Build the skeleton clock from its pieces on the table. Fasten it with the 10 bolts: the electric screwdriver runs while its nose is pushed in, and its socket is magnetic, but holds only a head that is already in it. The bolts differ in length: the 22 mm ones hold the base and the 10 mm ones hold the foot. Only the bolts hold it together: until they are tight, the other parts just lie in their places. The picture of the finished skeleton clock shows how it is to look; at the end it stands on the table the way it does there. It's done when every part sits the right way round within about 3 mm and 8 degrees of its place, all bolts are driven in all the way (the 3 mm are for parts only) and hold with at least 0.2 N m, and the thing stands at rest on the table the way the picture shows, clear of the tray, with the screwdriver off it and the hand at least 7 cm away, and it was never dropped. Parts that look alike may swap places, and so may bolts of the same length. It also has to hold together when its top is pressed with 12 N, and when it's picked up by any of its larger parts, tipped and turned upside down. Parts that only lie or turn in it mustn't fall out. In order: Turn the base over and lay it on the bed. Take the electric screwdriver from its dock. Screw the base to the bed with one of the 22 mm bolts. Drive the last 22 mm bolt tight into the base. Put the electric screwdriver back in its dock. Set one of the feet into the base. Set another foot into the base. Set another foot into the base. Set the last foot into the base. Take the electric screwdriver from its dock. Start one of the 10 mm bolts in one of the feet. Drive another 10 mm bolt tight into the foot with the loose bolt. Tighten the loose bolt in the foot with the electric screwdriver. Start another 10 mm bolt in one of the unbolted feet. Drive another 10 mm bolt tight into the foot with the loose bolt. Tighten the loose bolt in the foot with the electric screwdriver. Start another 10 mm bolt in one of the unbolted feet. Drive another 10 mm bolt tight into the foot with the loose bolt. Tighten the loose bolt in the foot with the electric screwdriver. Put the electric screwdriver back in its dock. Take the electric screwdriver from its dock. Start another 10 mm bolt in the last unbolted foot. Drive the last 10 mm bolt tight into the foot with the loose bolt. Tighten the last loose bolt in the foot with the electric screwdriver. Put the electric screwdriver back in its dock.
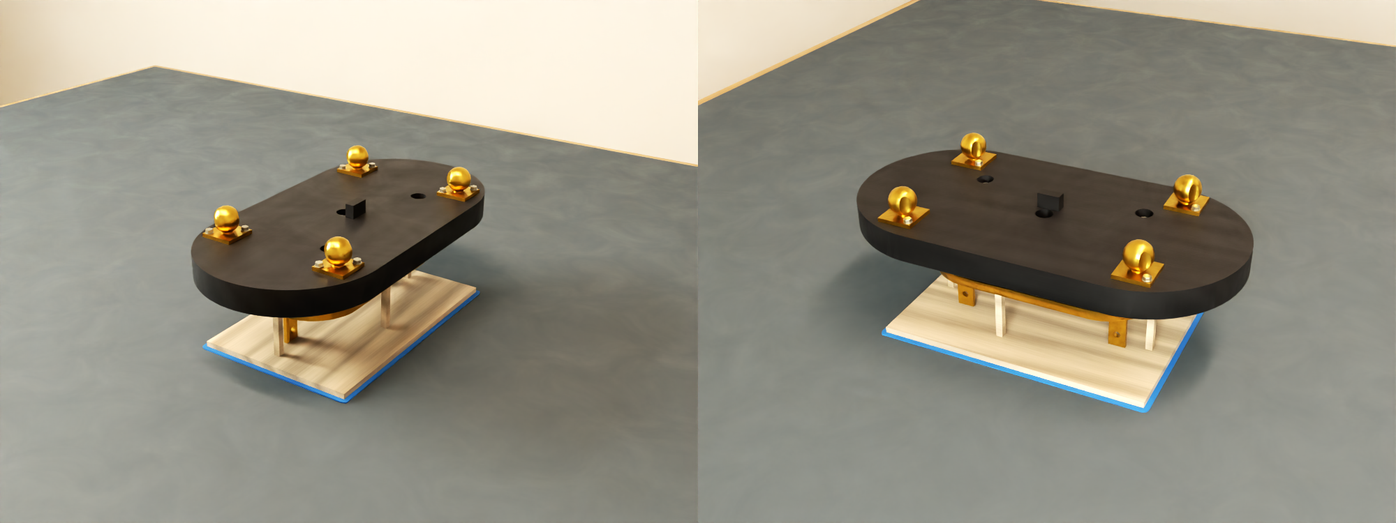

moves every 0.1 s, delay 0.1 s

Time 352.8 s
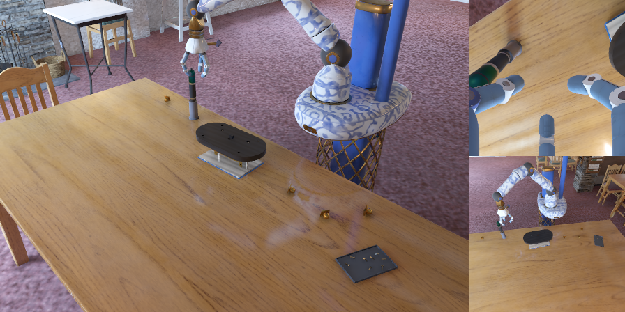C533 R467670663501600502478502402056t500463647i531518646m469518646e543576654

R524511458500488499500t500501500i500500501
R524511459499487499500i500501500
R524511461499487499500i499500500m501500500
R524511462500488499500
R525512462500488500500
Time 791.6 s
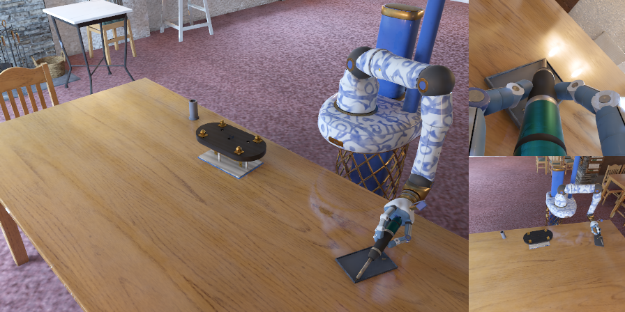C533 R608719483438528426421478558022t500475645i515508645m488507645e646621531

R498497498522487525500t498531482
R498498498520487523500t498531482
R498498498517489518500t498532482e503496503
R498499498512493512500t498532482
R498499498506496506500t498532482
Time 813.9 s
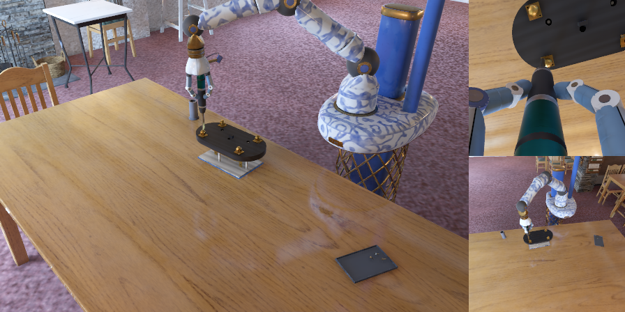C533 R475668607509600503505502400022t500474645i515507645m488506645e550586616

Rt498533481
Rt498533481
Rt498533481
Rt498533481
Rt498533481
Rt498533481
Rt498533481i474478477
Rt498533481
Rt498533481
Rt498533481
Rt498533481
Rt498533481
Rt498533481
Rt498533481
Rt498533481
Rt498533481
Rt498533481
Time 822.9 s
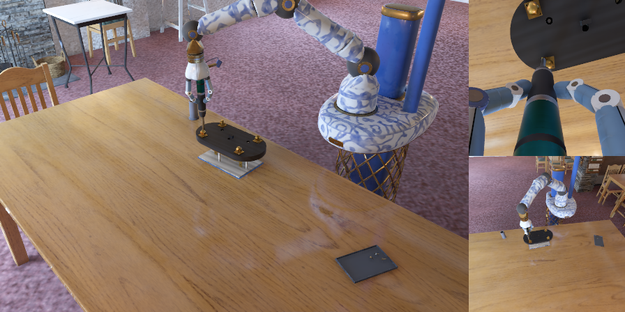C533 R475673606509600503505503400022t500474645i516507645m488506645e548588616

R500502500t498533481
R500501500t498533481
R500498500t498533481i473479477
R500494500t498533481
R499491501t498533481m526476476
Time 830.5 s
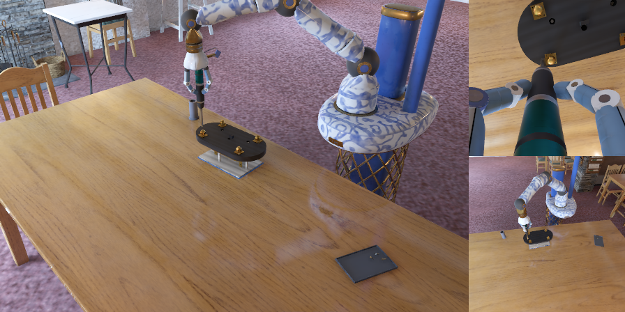C533 R474664608509600503505502400022t500474645i515507645m488506645e549586617

R503506497t499533480
R502506498t499533480
R501506499t499533480
R501504500t499533480
R500501500t499533480
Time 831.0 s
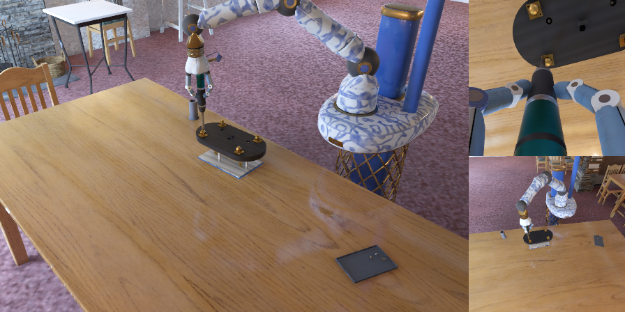C533 R475668606509600503506502400022t500474645i515507645m488506645e549586616

R500499500t499533480i474479477
Rt499533480
Rt499533480
Rt499533481
Rt499533481
Rt499533480
Rt499533480
Rt499533480
Rt499533480
Rt499533480
Rt499533481
Rt499533481
Rt499533480
Rt499533480
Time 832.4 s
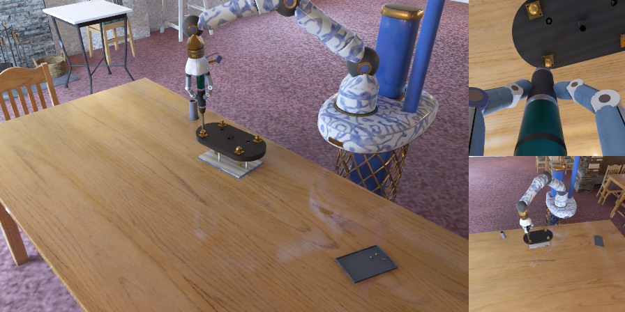C533 R475669606509600503506502400022t500474645i515507645m488506645e549586616

Rt499533480
Rt499533480
Rt499533481
Rt499533481
Rt499533480
Rt499533480
Rt499533480
Rt499533480
Rt499533481
Rt499533481
Rt499533480
Rt499533480
Rt499533480
Rt499533481
Rt499533481
R501500500t499533480
R501501500t499533480
R501502500t499533480
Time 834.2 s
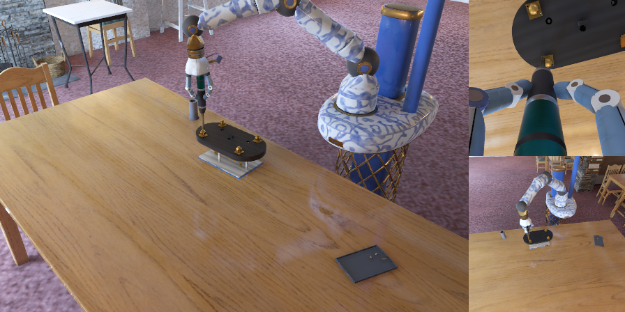C533 R475669606509600503506502400022t500474645i515507645m488506645e549586616

R500503500t499533481
R500502500t499533481
R500501500t499533480
R500501500t499533480
Rt499533480
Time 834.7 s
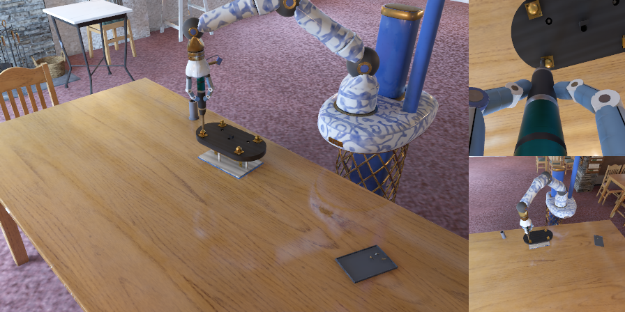C533 R475671606509600503506502400022t500474645i515507645m488506645e549586616

R500500500t499533481
Rt499533481
Rt499533480
Rt499533480
Rt499533480
Rt499533481
Rt499533481
Rt499533480
Rt499533480
Rt499533480
Rt499533481
Rt499533481
Rt499533480
Rt499533480
Rt499533480
Rt499533481
Rt499533481
Rt499533480
Rt499533480
Rt499533480
Rt499533481
Rt499533481
Rt499533480
Rt499533480
Rt499533480
Rt499533481
Rt499533481
Rt499533480
Rt499533480
Rt499533480
R500499500t499533481
Rt499533481
R499499500t499533480m526476475
R499498500t499533480
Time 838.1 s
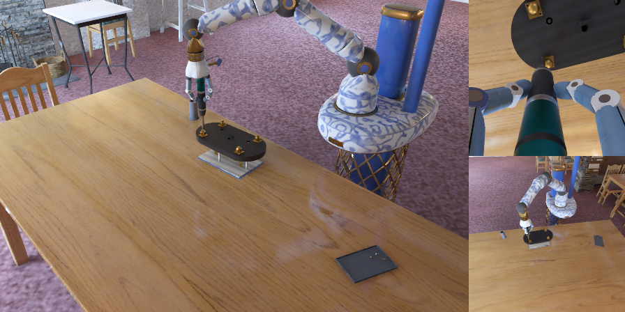C533 R475671606509600503506503400022t500474645i515507645m488506645e549587616

Rt499533481
Rt499533481
Rt499533481
Rt499533481
Rt499533481
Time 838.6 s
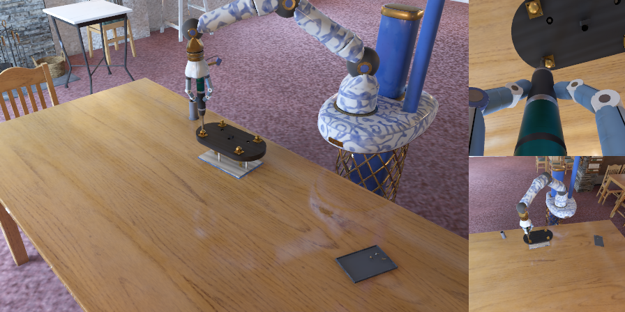C533 R475671607509600503506503400022t500474645i515507645m488506645e549587616

Rt499533481
Rt499533481
Rt499533481
Rt499533481
Rt499533481
Rt499533481
Rt499533481
Rt499533481
Rt499533481
Rt499533481
Rt499533481
Rt499533481
Rt499533481
Rt499533481
Rt499533481
Rt499533481
Rt499533481
Rt499533481i474479478
Rt499533481
Rt499533481
Rt499533480
Rt499533480
Rt499533481
Rt499533481
R500500500t499533481
R500501500t499533480
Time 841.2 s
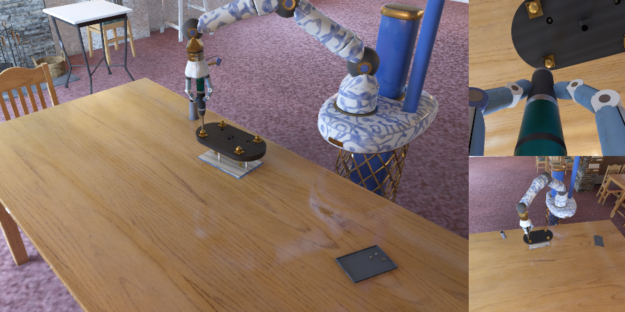C533 R475671607509600503506503400022t500474645i515507645m488506645e549587616

R500501500t499533480
R500501500t499533481
R500502500t499533481
R500503500t499533481
R501504500t499533481
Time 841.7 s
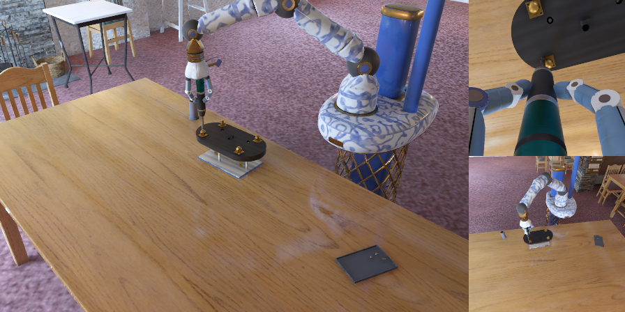C533 R475672607509600503506503400022t500474645i516507645m488506645e548587616

R501504500t499533481
R500504500t499533481
Rt499533481
R500503499t499533481
Rt499533481
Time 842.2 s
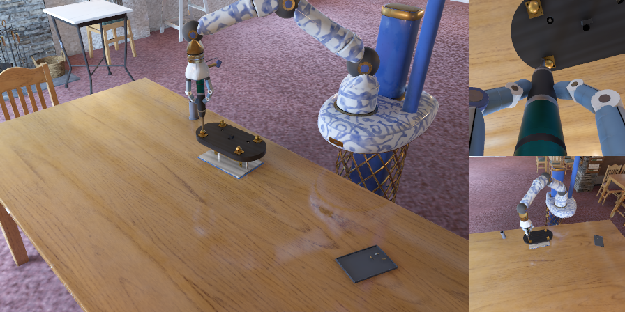C533 R475673607509600503506503400022t500474645i516507645m488506645e548587616

R501503500t499533481
Rt499533481
R501502501t499533481
R500502502t499533481
R499503501t499533481
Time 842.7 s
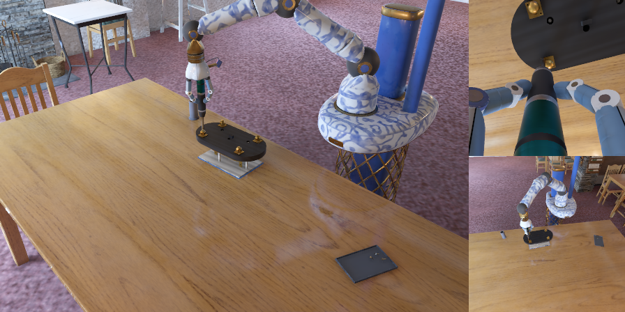C533 R475673607509600503506503400022t500474645i515507645m488506645e548587616

R499503500t499533481
R499503499t499533481
Rt499533481
R501503500t499533481m525476476
Rt499533481
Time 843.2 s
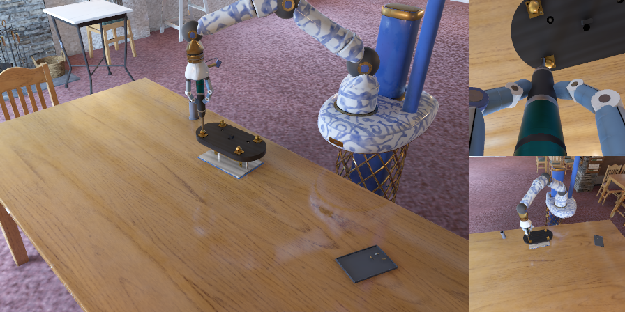C533 R475673607509600503506503400022t500474645i516507645m488506645e548588616

R501502500t499533481
Rt499533481
Rt499533481
Rt499533481
Rt499533481
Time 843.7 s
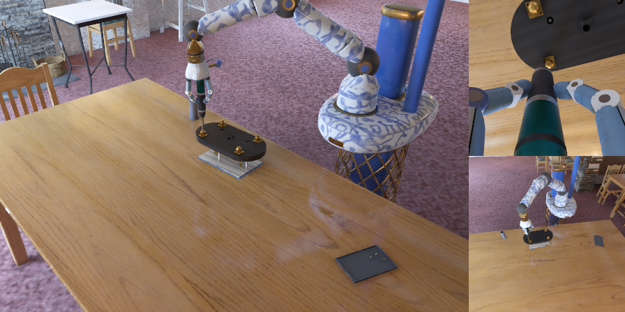C533 R475673607509600503506503400022t500474645i515507645m488506645e548587616

Rt499533481
R500501500t499533481
R500499500t499533481
R500496500t499533481
R500492500t499533481
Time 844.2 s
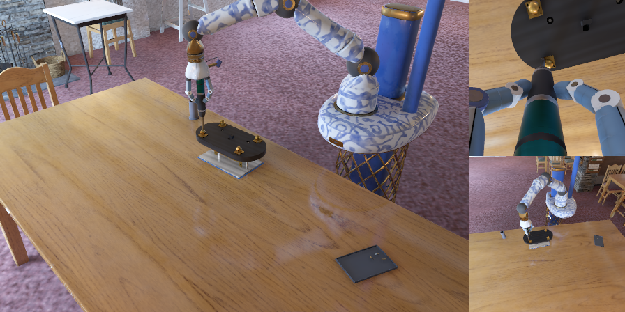C533 R475672607509600503506503400022t500474645i515507645m488506645e548587616

R500487501t499533480
R499485503t499533480
R497488505t499533480
R497491505t499533481
R498494503t499533481
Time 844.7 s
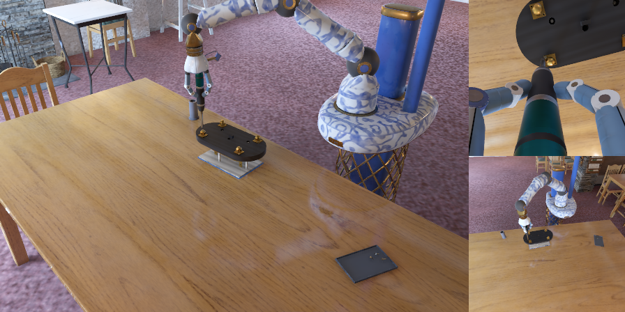C533 R474667608509600503506502400022t500474645i515507645m488506645e549587617

R500497501t499533481
Rt499533480
Rt499533480
Rt499533481
Rt499533481
Rt499533481
Rt499533480
Rt499533480
Rt499533481
Rt499533481
Rt499533481
Rt499533480
Rt499533480
Rt499533481
Rt499533481
Rt499533481
Rt499533481
Rt499533481
Rt499533481
Rt499533481
Rt499533481
Rt499533481
Rt499533481
Rt499533481
Rt499533481
Rt499533481
Rt499533481
Rt499533481
Rt499533481
Rt499533481
Rt499533481
Rt499533481
Rt499533481
Rt499533481
Rt499533481
Rt499533481
Rt499533481
Rt499533481
Rt499533481
Rt499533481
Rt499533481
Rt499533481
Rt499533481
Rt499533481
Rt499533481
Rt499533481
Rt499533481
Rt499533481
Rt499533481
Rt499533481
Rt499533481
Rt499533480
Rt499533480
Rt499533481
Rt499533481
Rt499533481
Rt499533480
Rt499533480
Rt499533480
Rt499533480
R500498500t499533480
R501497499t499533480
R504495497t499533480
R510493490500499500500t499533480
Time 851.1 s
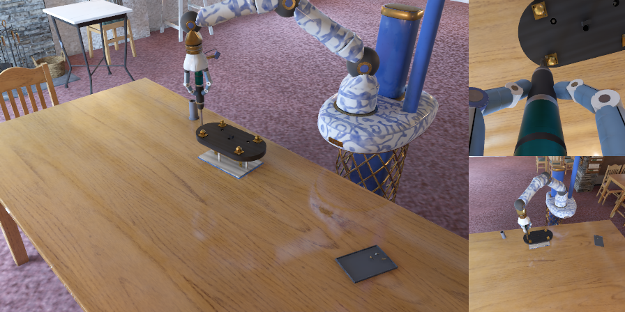C533 R474666608509600503506502400022t500474645i515507645m488506645e549587617

R517493483500498500500t499533480
R525494476500497500500t499533480
R531496471500497500500t499533480
R534498467500497500500t499533480
R536498465500497500500t499533480
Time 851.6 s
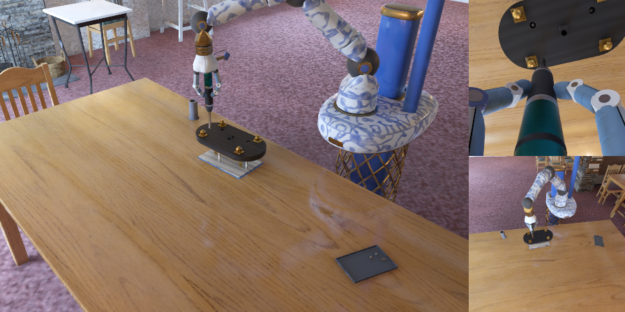C533 R485663598508600503510502401022t500474645i515507645m488506645e557576613

R536498465500497499500t499533480
R536498465500496499500t499533480
R534500467500496499500t499533480
R532501468500497499500t499533480
R532501467500497499500t499533480
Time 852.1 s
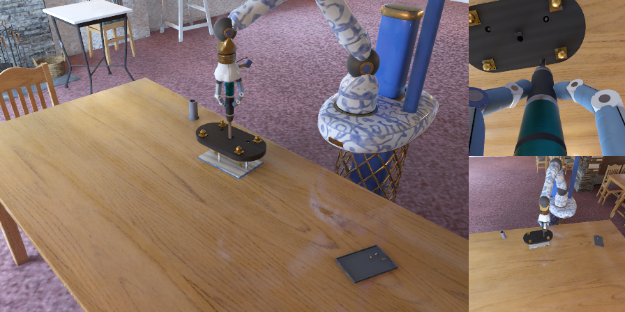C533 R504664579507600504516503401022t500474645i515507645m488506645e570566606

R533502468500497499500t499533480
R533504468499497500500t499533480e512494494
R533505467499496500500t499533480
R534506466500496499500t499533480
R535506465500497499500t499533480
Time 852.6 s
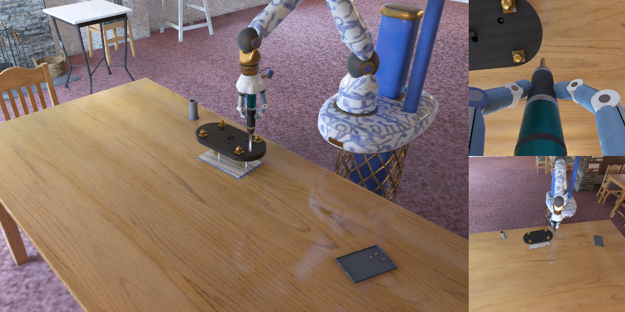C533 R523666560507600504523502403022t500474645i515507645m488506645e578562602

R533507466500497500500t499533480
R533509467500496500500t499533480
R534510467500496499500t499533480
R534509466499497499500t499533480
R535507465499497500500t499533480
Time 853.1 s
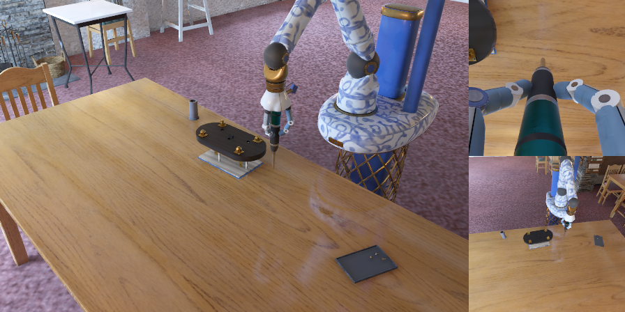C533 R542671541507600505529503404022t500474645i515507645m488506645e581561594

R536507464500496500500t499533480
R535508465500496500500t499533480
R534509466499497500500t499533480
R534509466499497499500t499533480
R534509465500496499500t499533480
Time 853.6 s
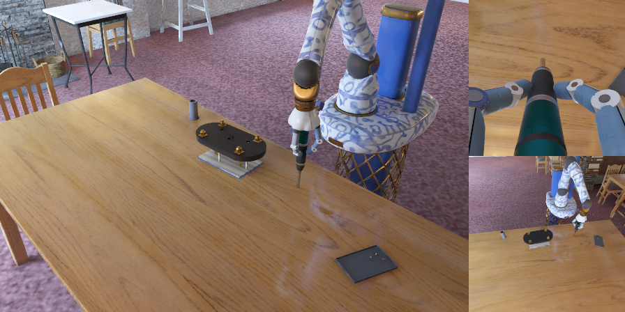C533 R562677521506600505535503406022t500474645i515507645m488506645e583564583

R534510465500497500500t499533480
R534510465499497500500t499533480
R534510466499496500500t499533480
R533509466499496500500t499533480
R534508465499497500500t499533480
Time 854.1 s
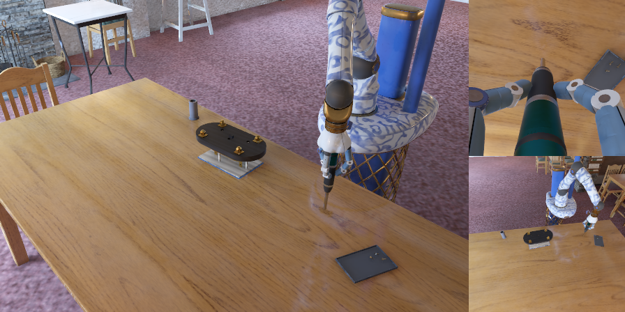C533 R581683502507600506542503409022t500474645i515507645m488506645e584570568

R534507465499497500500t499533480
R534507466500496500500t499533480
R534507467500496499500t499533480
R534508467499497499500t499533480
R533509468499497500500t499533480
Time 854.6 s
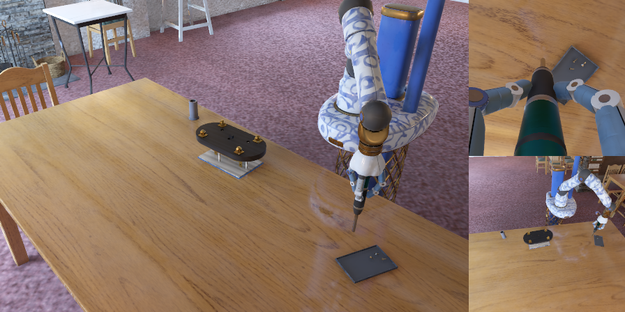C533 R600688482507600507548503412022t500474645i515507645m488506645e589580552

R529509472499497500500t499533480
R521508479499498500500t499533480
R512506488t499533480
R506504494499499500500t499533480
R502502498t499533480
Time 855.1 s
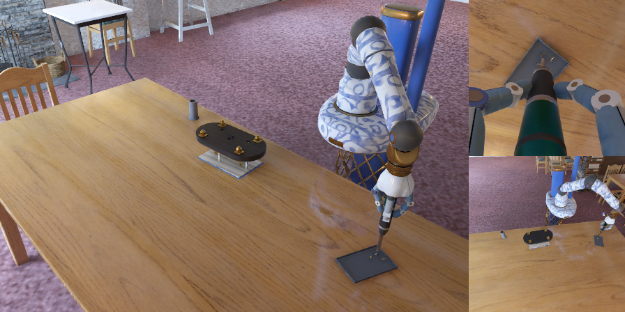C533 R614693469506600507551503414022t500474645i515507645m488506645e596590541

Rt499533480
Rt499533480
Rt499533480
Rt499533480
Rt499533480
Rt499533480
Rt499533480
Rt499533480
Rt499533480i474479477
Rt499533480
Rt499533480
Rt499533480
Rt499533480
Rt499533480
Rt499533480
Rt499533480
Rt499533480
Rt499533480
Rt499533480
Rt499533480
Rt499533480
Rt499533480
Rt499533480
Rt499533480
Rt499533480
Rt499533480
Rt499533480
Rt499533480
Rt499533480
R501499499t499533480
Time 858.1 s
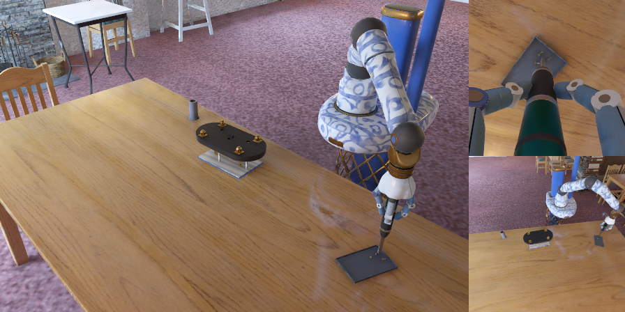C533 R614694468506600506552502415022t500474645i515507645m488506645e596591541

R503500497t499533480
R505501496t499533480
R506502496t499533480
R505503497t499533480
R503503499t499533480
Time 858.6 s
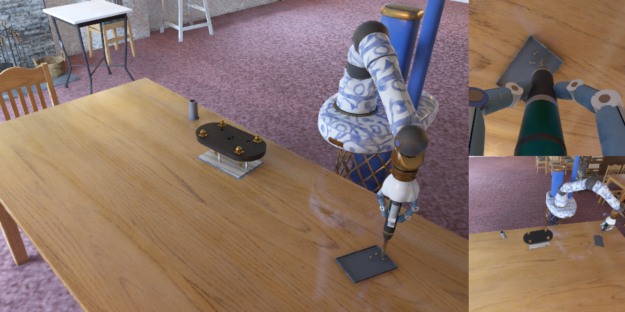C533 R616695466506600507552502415022t500474645i515507645m488506645e598593539

R501502500t499533480
R500501500t499533480
R500501500t499533480
R500501501t499533480
R500500501t499533480
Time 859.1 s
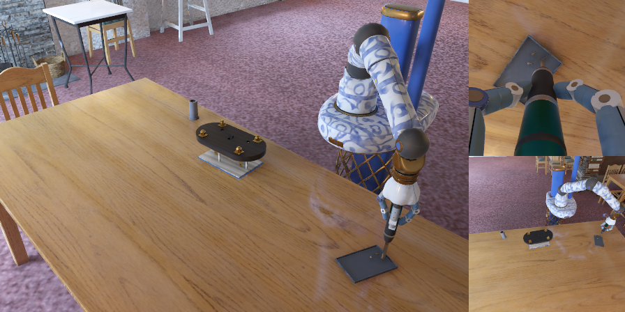C533 R617697466506600507552502415022t500474645i515507645m488506645e598594539

Rt499533480
Rt499533480
Rt499533480
Rt499533480
Rt499533480
R500499500500501500500t499533480
R500499500500505500500t499533480
R501500499500510500500t499533480
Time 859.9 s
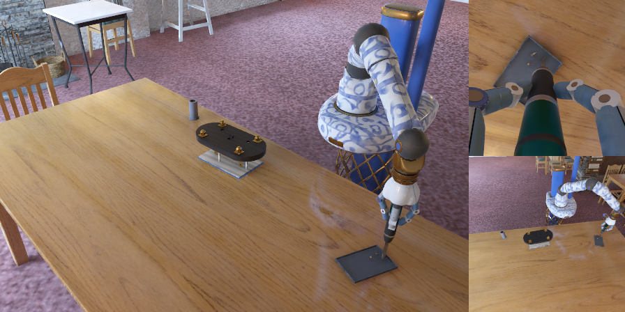C533 R617697466506600506551502414022t500474645i515507645m488506645e598594538

R502500498500520500500t499533480
R502501498500530500500t499533480
R502501498500536500500t499533480
R502500497500538500500t499533480
R503500497499537500500t499533480
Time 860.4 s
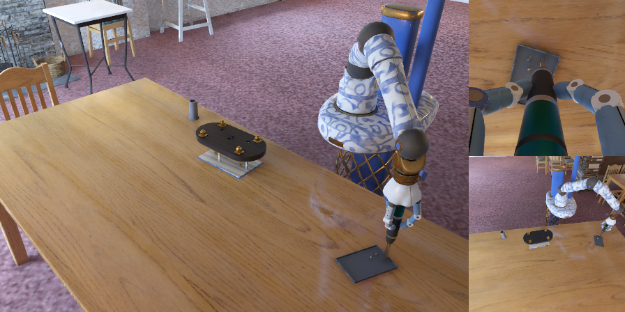C533 R615697464508600503509503400022t500474645i515507645m488506645e601593538

R503500497499536500500t499533480
R502500498500528500500t499533480
R501501499500518500500t499533481
R500501500499509500500t499533481
Rt499533481
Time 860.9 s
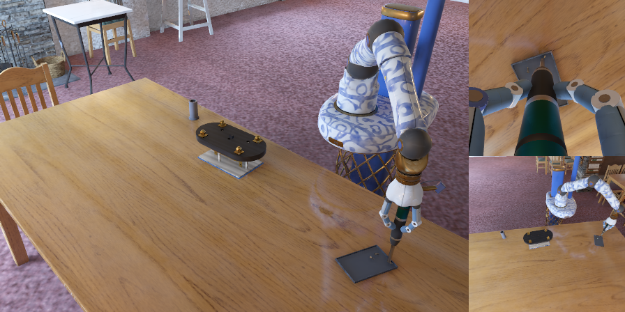C533 R613697463508600498453502412022t500474645i515507645m488506645e607591538

R500501500500500500500t499533480
Rt499533480
Rt499533481
Rt499533481
Rt499533481
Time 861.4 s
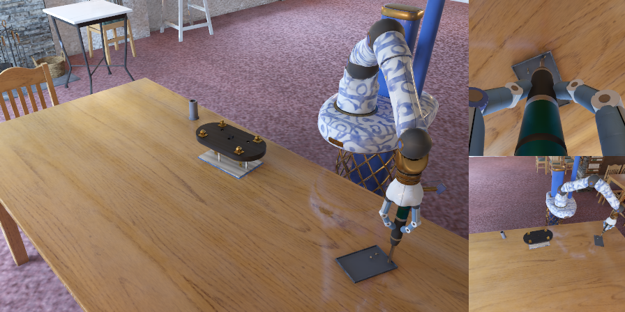C533 R613697463508600498451502413022t500474645i515507645m488506645e607591538

Rt499533481
Rt499533481
Rt499533481
Rt499533481
Rt499533481
Rt499533481
Rt499533481
Rt499533481
Rt499533481
Rt499533481
Rt499533481
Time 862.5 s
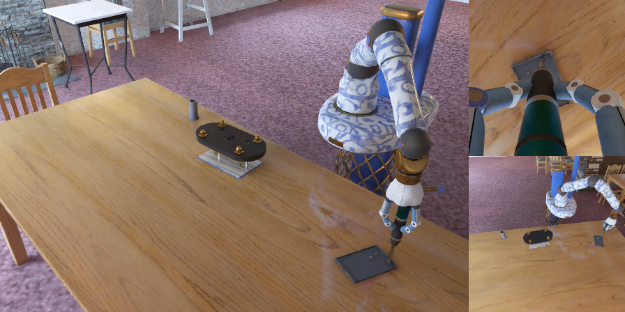C533 R613697463508600498451502413022t500474645i515507645m488506645e607591538

Rt499533481
Rt499533481
Rt499533481
Rt499533481
Rt499533481
Rt499533481
R500501500500500500500t499533481
R501501500500503500500t499533481
R502501501500508500500t499533481
R503501501499512500500t499533481e500498501
R503501500499514499500t499533481
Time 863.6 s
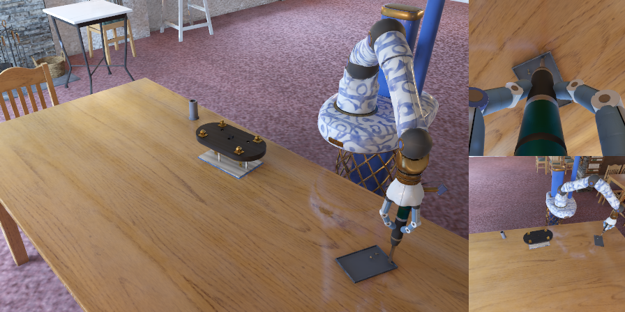C533 R613697463508600497445502416022t500474645i515507645m488506645e608591539

R503501499500511499500t499533481
R504501498500506500500t499533481
R504501497t499533481
R503501496t499533481
R502501497t499533481
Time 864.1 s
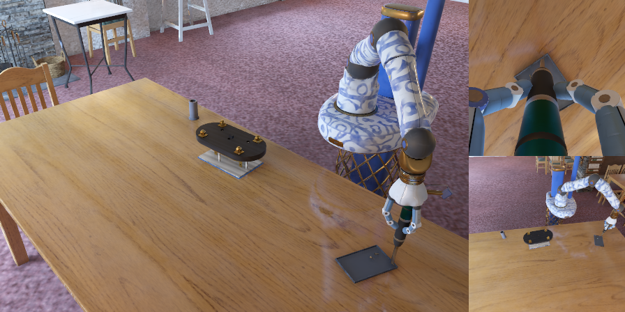C533 R614697463507600496432502427022t500474645i515507645m488506645e609591538

R501501498t499533481m526477476
R501501499499500499500t499533481
Rt499533481
Rt499533480
Rt499533480
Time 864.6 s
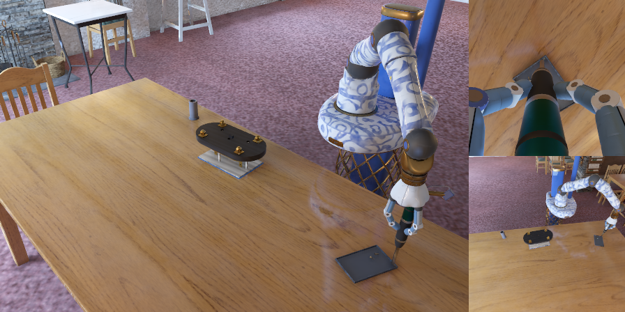C533 R615697462507600495432502427022t500474645i515507645m488506645e610591538

Rt499533480
Rt499533481
Rt499533481
Rt499533481
Rt499533480
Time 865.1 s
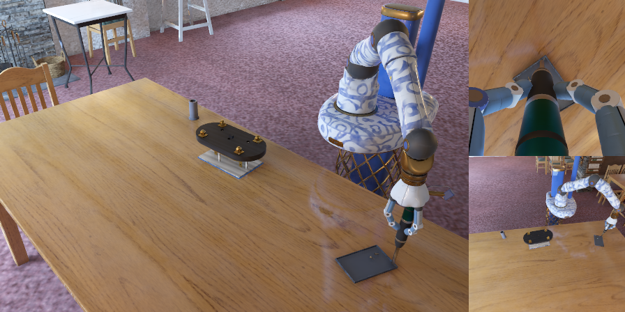C533 R615697462507600495432502427022t500474645i515507645m488506645e610591538

Rt499533480
Rt499533480
Rt499533481
Rt499533481
Rt499533480
Rt499533480
Rt499533480
Rt499533480
Rt499533480
Rt499533481
Rt499533481
Rt499533480
Rt499533480
Rt499533480
Rt499533480
Rt499533480
Rt499533480
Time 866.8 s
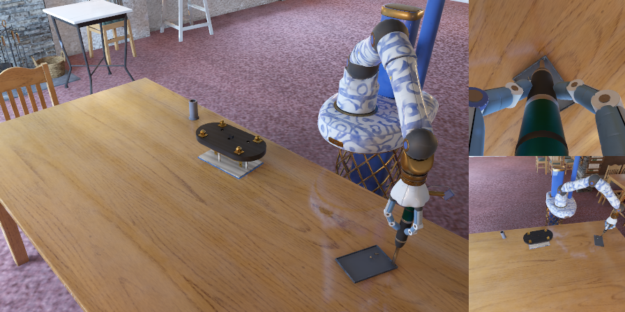C533 R615697462507600495432502427022t500474645i515507645m488506645e610591538

Rt499533480
Rt499533480
Rt499533480
Rt499533480
R499500500t499533480
R499497500499501499500t499533480
R497494502498503498500t499533480
R493492507496506495500t499533480
R488492512494511492500t499533480
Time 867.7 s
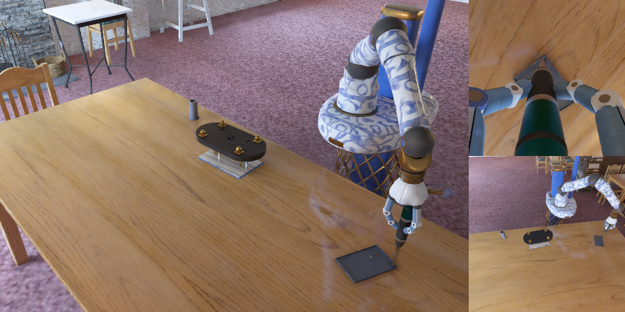C533 R614696463509599493429502429022t500474645i515507645m488506645e609590539

R484496516492516488500t499533480
R482501519491519485500t499533480
R480504521491519483500t499533481
R480507521492519482500t499533481
R480509520493519481500t499533481
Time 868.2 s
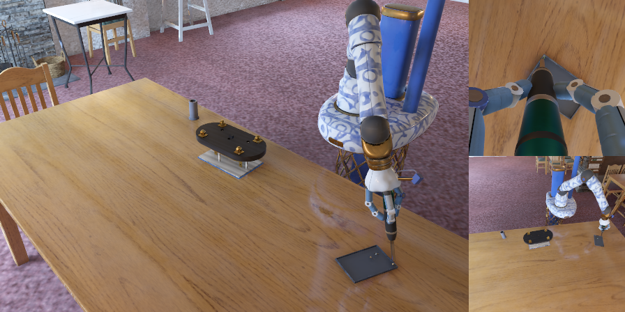C533 R604697473528591471412513455022t500474645i515507645m488506645e593581550

R480512519494518480500t499533481
R481514519494518478500t499533481
R482514518495517477500t499533481
R482515518496516476500t499533481
R484518517496515476500t499533481
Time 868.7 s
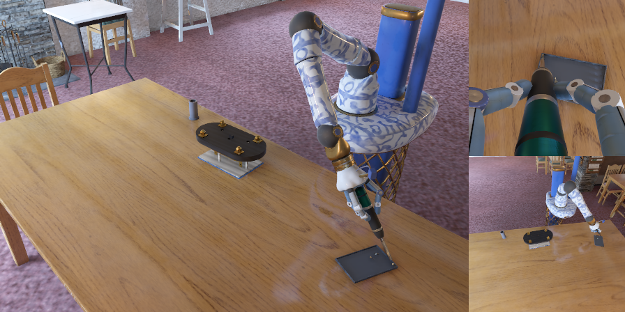C533 R594705484546573449412545484022t500474645i515507645m488506645e557594567

R486519516496514475500t499533481
R487520514497513474500t499533481
R488523513498512474500t499533481
R490524512499510475500t499533481
R493522510499507479500t499533481
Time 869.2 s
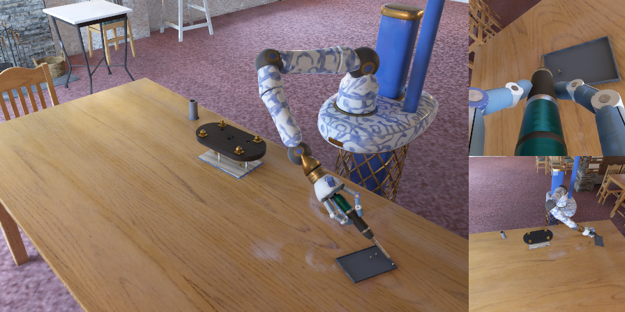C533 R589719493559544433440580501022t500474645i515507645m488506645e534630593

R496519507499505485500t499533481
R498513504500503490500t499533481
R498507502500501495500t499533481
R499503501t499533481
Rt499533481
